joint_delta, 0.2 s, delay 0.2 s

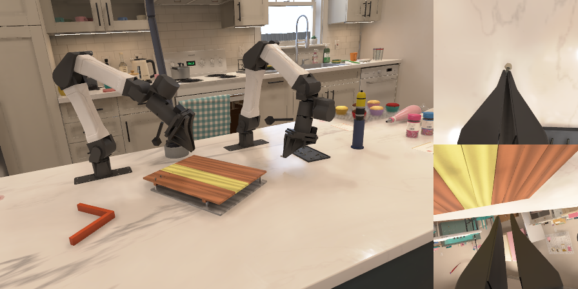R joints 52 -16 133 13 95 8, 285 -31 113, 55 54 -64, -67 74 5, 11. L joints -15 12 114 57 76 57, 341 298 39, 1 -24 -97, -96 28 -8, 2. Camera 1169 -317 412, -88 38 -30, 41 91 -7

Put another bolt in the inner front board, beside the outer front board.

R548568465398388392500 L576520513532351524499
